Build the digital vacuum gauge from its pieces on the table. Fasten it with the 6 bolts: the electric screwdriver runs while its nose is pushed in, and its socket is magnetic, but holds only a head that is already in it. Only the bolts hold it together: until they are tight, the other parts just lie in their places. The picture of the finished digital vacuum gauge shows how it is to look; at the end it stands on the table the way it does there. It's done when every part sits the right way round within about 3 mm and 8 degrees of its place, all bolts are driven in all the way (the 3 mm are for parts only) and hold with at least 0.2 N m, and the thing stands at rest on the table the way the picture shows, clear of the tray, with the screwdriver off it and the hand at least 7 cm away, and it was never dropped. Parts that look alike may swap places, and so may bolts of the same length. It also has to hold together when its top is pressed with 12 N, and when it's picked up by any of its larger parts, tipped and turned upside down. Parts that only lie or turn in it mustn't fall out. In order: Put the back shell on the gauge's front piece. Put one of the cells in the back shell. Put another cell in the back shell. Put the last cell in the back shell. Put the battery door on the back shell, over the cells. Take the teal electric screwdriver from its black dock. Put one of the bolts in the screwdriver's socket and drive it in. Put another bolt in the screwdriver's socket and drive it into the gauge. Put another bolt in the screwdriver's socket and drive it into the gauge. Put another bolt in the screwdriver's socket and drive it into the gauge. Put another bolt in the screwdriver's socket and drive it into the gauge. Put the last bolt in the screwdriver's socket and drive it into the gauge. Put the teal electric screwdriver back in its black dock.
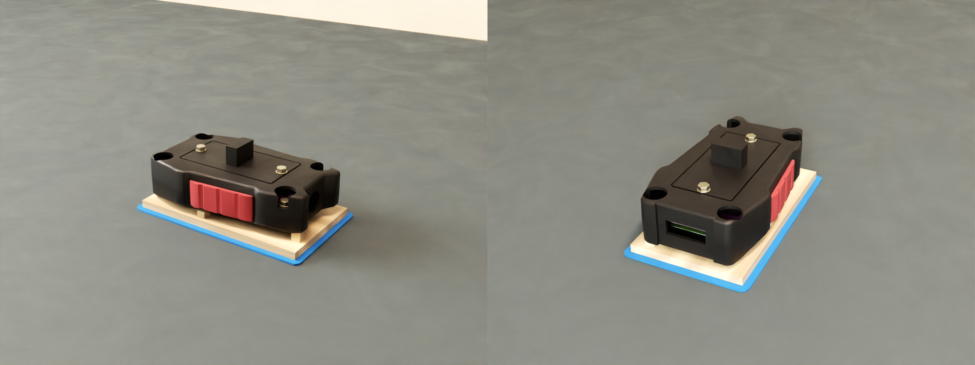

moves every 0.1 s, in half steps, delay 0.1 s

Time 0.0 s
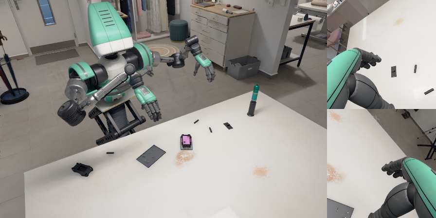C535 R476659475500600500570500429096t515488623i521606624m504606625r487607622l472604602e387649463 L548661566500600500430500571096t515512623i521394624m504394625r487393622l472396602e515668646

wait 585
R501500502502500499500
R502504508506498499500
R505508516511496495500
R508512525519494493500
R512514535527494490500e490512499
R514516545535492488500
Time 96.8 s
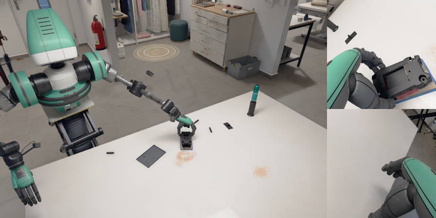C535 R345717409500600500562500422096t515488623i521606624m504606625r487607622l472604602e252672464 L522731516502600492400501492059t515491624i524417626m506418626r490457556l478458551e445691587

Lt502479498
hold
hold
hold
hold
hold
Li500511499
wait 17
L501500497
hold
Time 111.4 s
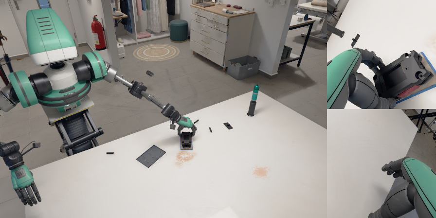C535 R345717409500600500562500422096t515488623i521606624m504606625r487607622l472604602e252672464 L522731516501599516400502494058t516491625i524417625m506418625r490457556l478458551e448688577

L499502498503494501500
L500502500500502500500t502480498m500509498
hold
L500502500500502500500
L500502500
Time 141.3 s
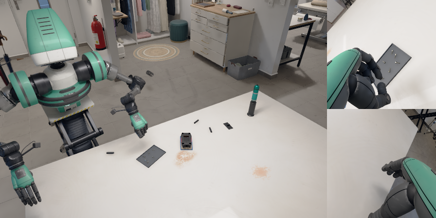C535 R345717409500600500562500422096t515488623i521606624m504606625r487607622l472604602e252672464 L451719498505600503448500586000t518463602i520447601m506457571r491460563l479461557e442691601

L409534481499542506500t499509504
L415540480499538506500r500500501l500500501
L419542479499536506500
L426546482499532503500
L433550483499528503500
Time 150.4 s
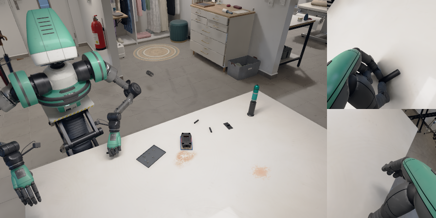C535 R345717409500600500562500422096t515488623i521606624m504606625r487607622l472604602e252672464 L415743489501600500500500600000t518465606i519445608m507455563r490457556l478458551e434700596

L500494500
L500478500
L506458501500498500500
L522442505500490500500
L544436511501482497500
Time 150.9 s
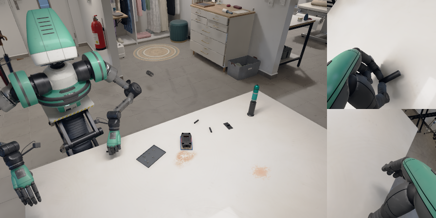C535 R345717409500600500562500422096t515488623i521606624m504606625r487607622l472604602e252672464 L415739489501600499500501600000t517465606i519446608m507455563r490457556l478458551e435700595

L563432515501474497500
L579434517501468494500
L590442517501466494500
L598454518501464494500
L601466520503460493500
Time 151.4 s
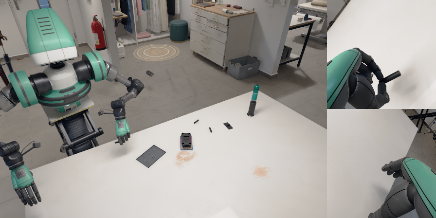C535 R345717409500600500562500422096t515488623i521606624m504606625r487607622l472604602e252672464 L435721493504600500474501596000t517465606i519446608m507455563r490457556l478458551e442692599

L602476522503456493500
L602488522505454492500
L604498521506456494500
L604500521506456494500
L605498522503456493500
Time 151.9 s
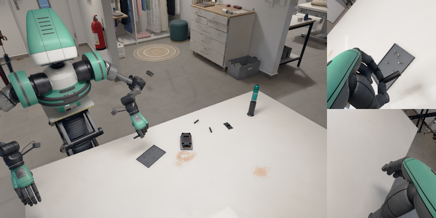C535 R345717409500600500562500422096t515488623i521606624m504606625r487607622l472604602e252672464 L461718499507600506439500579000t517465606i519446608m507455563r490457556l478458551e444690598

L607500521503456493500e511492484
L607504521506458494500
L608508523507458496500
L605510525507458496500
L606514527506458494500i502506496
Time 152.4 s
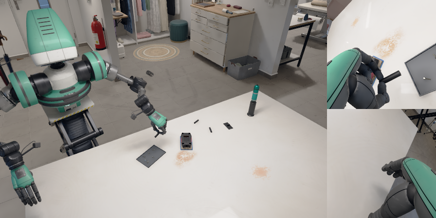C535 R345717409500600500562500422096t515488623i521606624m504606625r487607622l472604602e252672464 L486718505508599513416500554000t517465606i519446608m507455563r490457556l478458551e446689594

L605516525506460494500
L600518521507462496500i501506496
L592520516505464497500
L588522517505466497500t501495498
L579524515505470497500
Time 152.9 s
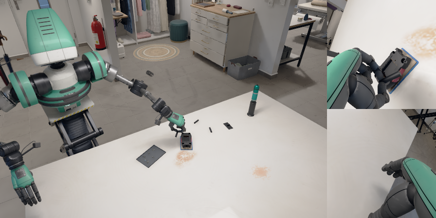C535 R345717409500600500562500422096t515488623i521606624m504606625r487607622l472604602e252672464 L514723512503598520402500518000t517465606i519446608m507455563r490457556l478458551e448687579

L558524511505478497500
L536518506502486496500
L515510502501494497500
hold
L499500498
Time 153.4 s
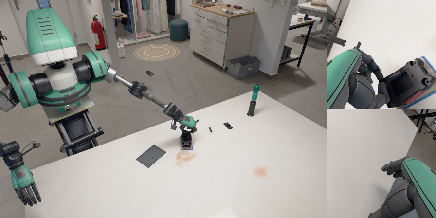C535 R345717409500600500562500422096t515488623i521606624m504606625r487607622l472604602e252672464 L525727514501597523400500503000t517465606i519446608m507455563r490457556l478458551e449685572

hold
hold
hold
L500500500
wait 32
L498502501500498500500
L497512502497496499500
L495522503497494499500
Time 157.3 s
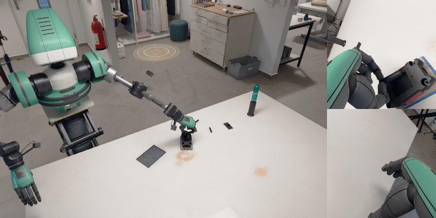C535 R345717409500600500562500422096t515488623i521606624m504606625r487607622l472604602e252672464 L525728514501597523400501502000t517465606i519446608m507455563r490457556l478458551e449686572

L497524502497496499500
L500520500
L502516499
L502512499
L503510498
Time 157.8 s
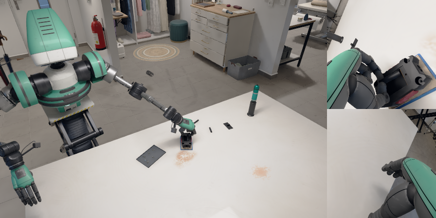C535 R345717409500600500562500422096t515488623i521606624m504606625r487607622l472604602e252672464 L525733514501598522400501500000t517465606i519446608m507455563r490457556l478458551e448687572

L503508498
hold
hold
L502502499
hold
hold
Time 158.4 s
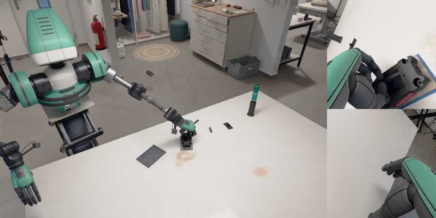C535 R345717409500600500562500422096t515488623i521606624m504606625r487607622l472604602e252672464 L526734514501598522400501500000t517465606i519446608m507455563r490457556l478458551e447687571

hold
Li501505497
Lt500498500i500502499
L499502498500498500500t500501500i500499500
hold
L500502500500500500500t500502500i500498500
Lt500503500i499497500
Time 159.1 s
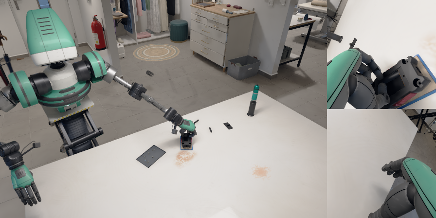C535 R345717409500600500562500422096t515488623i521606624m504606625r487607622l472604602e252672464 L526734514501598521400501499001t517466606i519445607m507455563r490457556l478458551e447687571

Lt500504501i499496500
Lt500502500i499495501
L500500500t500499499
L500490500t500498499i499497501
L501478502
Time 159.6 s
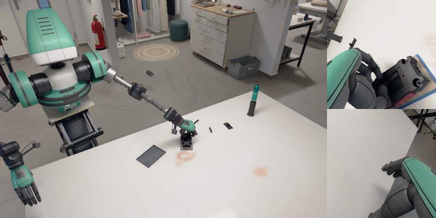C535 R345717409500600500562500422096t515488623i521606624m504606625r487607622l472604602e252672464 L526734513501598522400501500006t517469606i518441607m507455563r490457556l478458551e447687571

L503464505i499497500m500501503r500501502l500501501
L504454510i500499500m500501506r500500504l501503503e511484514
L503456512m500500506r500501504l501502505
L502464511m500500506r500503504
L501480506m499500505r500503504l500500502
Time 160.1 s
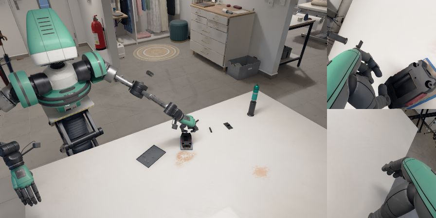C535 R345717409500600500562500422096t515488623i521606624m504606625r487607622l472604602e252672464 L526725515501598521400502500006t517468606i518438608m507456569r490458560l479461555e450684574

Lt501500501m499500504r500501505l500500503
hold
Lr500500502l500500503
Lr500500501
hold
hold
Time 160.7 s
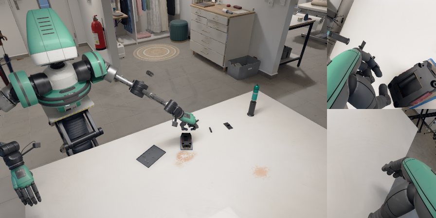C535 R345717409500600500562500422096t515488623i521606624m504606625r487607622l472604602e252672464 L526723516501598522400501500006t518468607i518438608m506456574r490460566l478461559e450684574

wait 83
L493496504498504501500
L478488514496514500500
L460480527494528501500
L443474537490542504500
L430476543489552505500
L425484546487556506500
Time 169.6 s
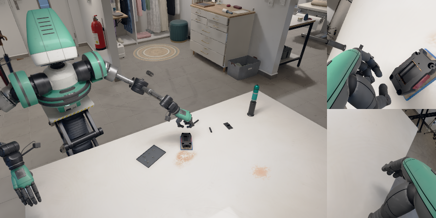C535 R345717409500600500562500422096t515488623i521606624m504606625r487607622l472604602e252672464 L517719521504599516402501522006t518468607i518438608m506456574r490460566l478461559e448685596

L425494546488556507500e480446636
L428500544489554509500
L430500538489552509500e464464595
L435496535490548511500e450504568
L445494536494542509500
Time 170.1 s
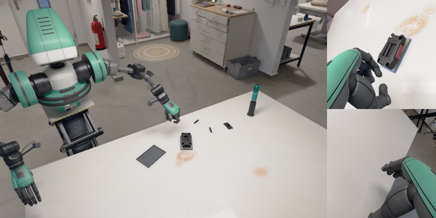C535 R345717409500600500562500422096t515488623i521606624m504606625r487607622l472604602e252672464 L499718531504600504423501564006t518468607i518438608m506456574r490460566l478461559e440676623

L460492527495532508500
L474496516496520505500
L488498507499510503500
hold
hold
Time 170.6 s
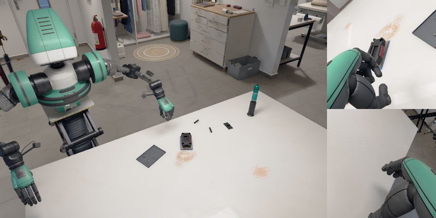C535 R345717409500600500562500422096t515488623i521606624m504606625r487607622l472604602e252672464 L491717536501600500438500579006t518468607i518438608m506456574r490460566l478461559e434678628

hold
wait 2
B501505501
B503514502
B505525503
B506535504
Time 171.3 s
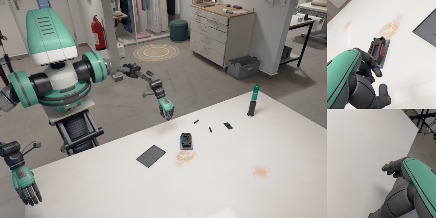C535 R346717410500600500562500422096t515488623i521606624m504606625r487607622l472604602e255671465 L492717537501600501438500578006t518468607i518438608m506456574r490460566l478461559e436678629

B508545505
B509553506
B511559507
B511563508
B512567508
